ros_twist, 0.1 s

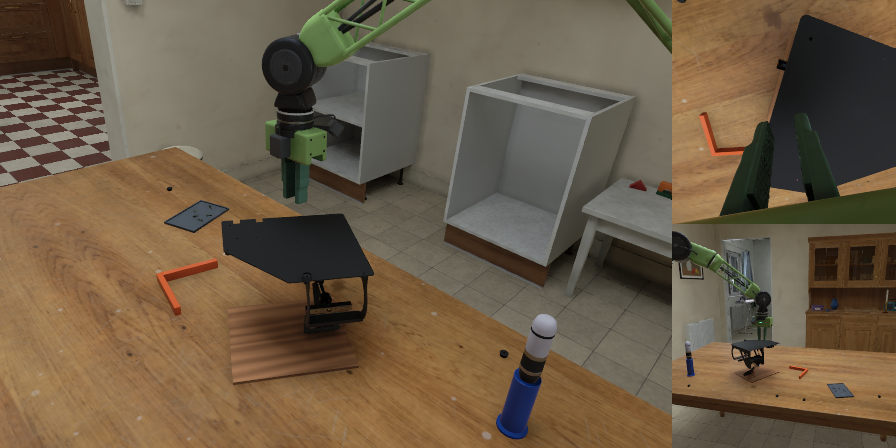R 974 38 236, -3 4 -100, -87 50 4, 23. Base. Camera 708 815 643, 20 -85 -48, -96 -26 5

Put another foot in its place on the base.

twist: {linear: {x: 0.093, y: -0.191, z: -0.070}, angular: {x: -0.02, y: -0.02, z: 0.01}}
gripper: {position: 0.023}
cmd_vel: {linear: {x: 0.000, y: 0.000}, angular: {z: 0.00}}
